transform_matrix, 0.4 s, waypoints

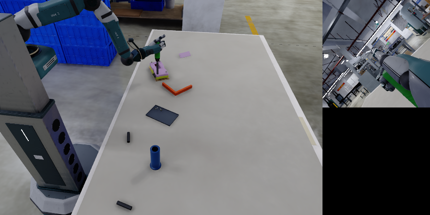R 466 -567 997, 93 -34 11, -35 -93 12, 0, tips 68 94 79, 22 44 78, 5 42 76. Base. Camera -753 -730 1551, 74 10 -66, 13 -99 0
matrix: -0.058 -0.352 0.934 0.466 0.151 -0.928 -0.341 -0.567 0.987 0.121 0.108 0.997; gripper: 0.000; thumb: 0.068 0.094 0.079; index: 0.022 0.044 0.078; middle: 0.005 0.042 0.076
base: 0.000 0.000 0.000

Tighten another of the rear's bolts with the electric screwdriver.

matrix: -0.036 -0.341 0.939 0.472 0.170 -0.928 -0.330 -0.563 0.985 0.148 0.091 0.994; thumb: 0.065 0.095 0.080; index: 0.022 0.044 0.071; middle: 0.005 0.043 0.068
